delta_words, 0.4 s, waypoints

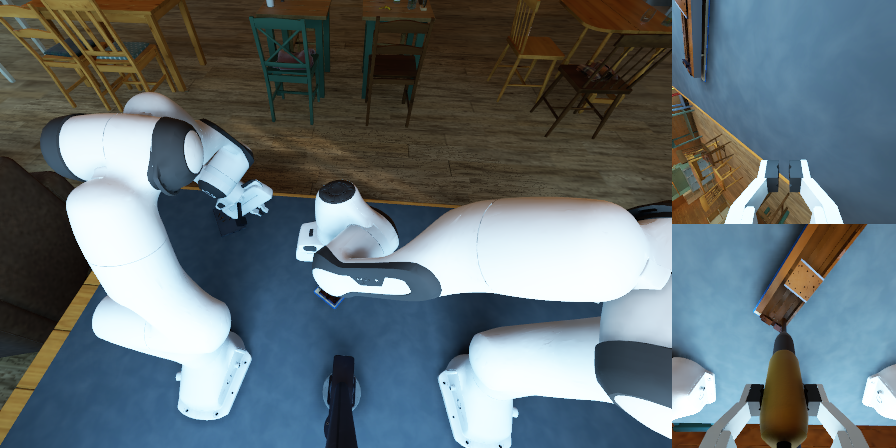R 3 675 360, 0 100 0, 100 0 -6, 35. L -268 815 649, 62 78 -6, -79 62 0, 9. Camera 904, 0 81 59, 100 0 0

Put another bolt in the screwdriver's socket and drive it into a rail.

R down 4 cw 1 close 35 L left 50 down 10 away 20 tipaway 15 cw 23 tipleft 12 open 1
